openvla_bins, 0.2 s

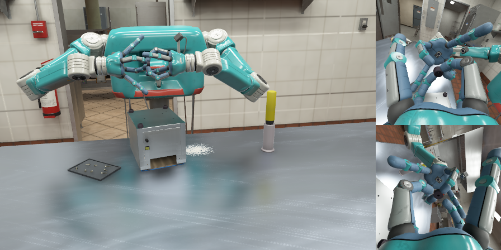R -132 -197 977, 99 -7 12, 10 -18 -98, 28, tips 0 -21 111, 96 0 109, 0 21 111, -94 0 111. L -135 -196 976, -99 6 -12, -8 -98 18, 14, tips 0 14 111, 78 0 121, 0 -13 111, -86 0 117. Base. Camera 1229, -2 -94 -33

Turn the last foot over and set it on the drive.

106 129 126 130 124 139 57 128 128 128 128 128 128 128 128 128 127 128 127 137 131 129 132 131 118 0 128 128 128 128 128 128 128 128 128 128 128 128 128 128 128
